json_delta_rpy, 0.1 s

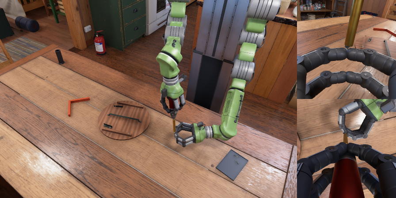R 527 42 1047, -2 14 -99, 19 97 14, 0, tips 20 -5 145, 18 6 145, -18 8 145, -18 -11 146. L 523 58 875, 56 -82 -12, -81 -57 12, 0, tips 18 6 131, 18 -6 131, -18 -6 130, -18 6 130. Base. Camera 1129 320 1710, -61 -41 -68, -56 83 0

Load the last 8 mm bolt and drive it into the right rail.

{}
